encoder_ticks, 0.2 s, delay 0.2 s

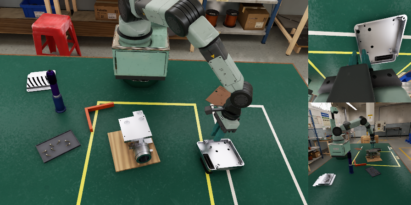R joints -27 67 25 77 -43 53 -34, 441 310 61, 4 -19 -98, 97 24 -1, 16. Camera 1090 14 869, -72 4 -70, 1 100 5
1745,2809,2337,2925,1554,2653,1657,16

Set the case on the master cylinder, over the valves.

1745,2815,2332,2930,1549,2639,1661,16
